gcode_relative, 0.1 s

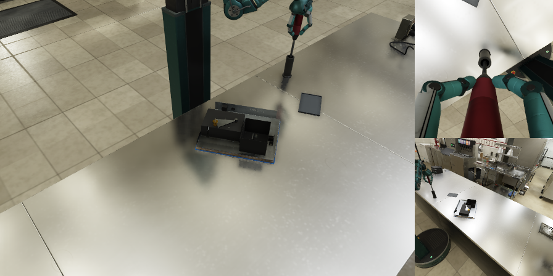R 365 258 242, 0 0 -100, -92 -40 0, 28, tips 0 -22 152, 20 11 152, -20 11 152. Base. Camera 1154 -1002 932, -54 48 -69, 67 74 0

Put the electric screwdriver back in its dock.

G91 G1 X0.1 Y0.2 Z-19.6 A0.0 B0.0 C0.0 S13.4
